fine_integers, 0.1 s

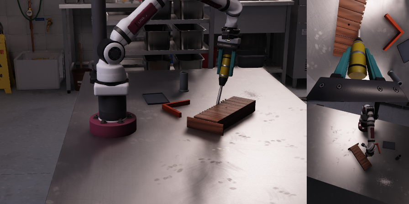R 437 153 167, -11 -4 -99, -85 51 7, 37. Camera 49 -1636 621, 6 95 -30, 100 -6 -1
43742,15334,16728,14946,-26343,-232,3698

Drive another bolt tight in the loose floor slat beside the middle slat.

43554,15140,17632,15132,-26663,-241,2728
